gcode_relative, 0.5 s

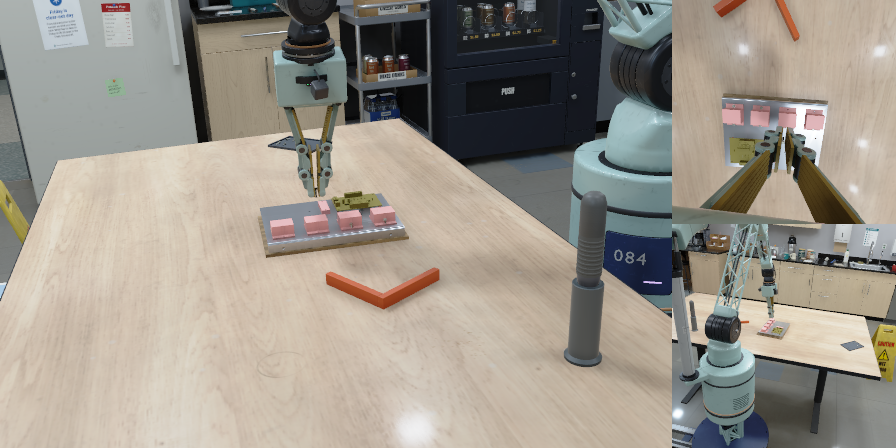R 357 -552 111, -10 -8 -99, 52 -85 1, 6. Base. Camera 1488 57 550, -83 -42 -38, -43 90 -6

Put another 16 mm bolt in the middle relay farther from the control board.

G91 G1 X40.6 Y23.3 Z-37.2 A-2.6 B3.9 C3.1 S0.0
